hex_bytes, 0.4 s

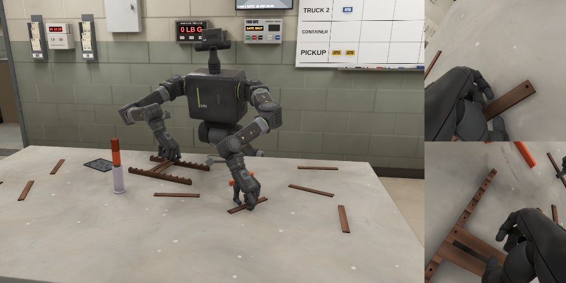R -200 576 1493, -19 98 7, 86 20 -46, 15, tips 17 26 106, 17 68 108, 7 44 74, -10 40 66, -21 39 60. L 106 622 1146, 0 100 0, -59 0 81, 17, tips 17 -24 106, 17 -69 108, 6 -44 74, -10 -40 66, -21 -39 59. Base. Camera 618, 0 31 95, 100 1 0

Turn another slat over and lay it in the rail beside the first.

7FB77B78271A76A7D0D7B800800800800800800800800800800800800800800800800800800800800800EF38027A07E38138487E58008037C98018017C98128007E1800800800
